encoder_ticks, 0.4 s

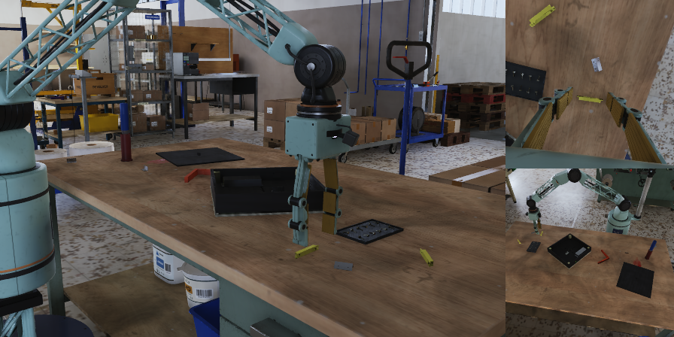R joints 66 53 70 0 56 18, 428 -880 62, 0 0 -100, -99 -11 0, 87. Torso joints 5. Base. Camera -318 -1577 419, 62 75 -22, 77 -63 0
2797,2656,2847,2053,2687,2252,87,5,0,0,2048

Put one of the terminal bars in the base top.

2791,2642,2912,2050,2639,2273,87,5,0,0,2048
